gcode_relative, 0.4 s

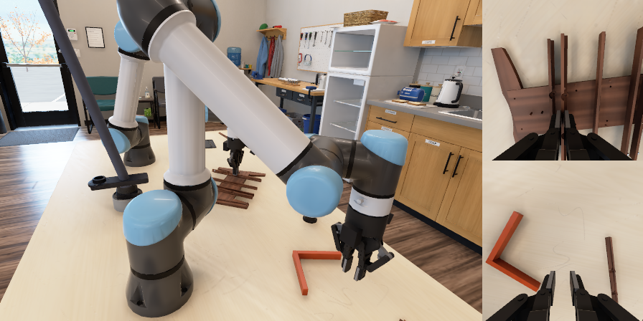R 452 -599 98, 0 1 -100, 22 -98 -1, 22. L 434 63 54, 0 -1 -100, -71 -70 0, 3. Camera 38 -926 521, 36 85 -37, 92 -38 3

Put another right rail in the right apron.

T1 G91 G1 X14.3 Y-84.3 Z0.6 A0.0 B-0.1 C9.3 S22.0
T2 G91 G1 X0.0 Y0.0 Z0.0 A0.0 B0.0 C0.0 S0.6
